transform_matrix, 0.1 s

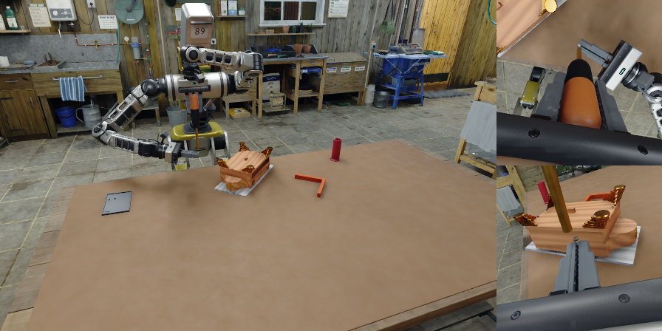R 406 -68 880, 26 95 -15, 97 -26 0, 2. L 405 -59 1076, 0 0 -100, 0 -100 0, 33. Base. Camera 1610 -195 1407, -86 25 -44, 29 96 0
right matrix: 0.035 0.966 0.257 0.406 0.146 -0.259 0.955 -0.068 0.989 0.004 -0.150 0.880; gripper: 0.002
left matrix: 1.000 -0.001 0.002 0.405 -0.001 -1.000 -0.001 -0.059 0.002 0.001 -1.000 1.076; gripper: 0.033
base: 0.000 0.000 0.000

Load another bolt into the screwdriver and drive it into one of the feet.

right gripper: 0.000
left matrix: 1.000 -0.001 0.003 0.408 -0.001 -1.000 -0.001 -0.059 0.003 0.001 -1.000 1.072; gripper: 0.000
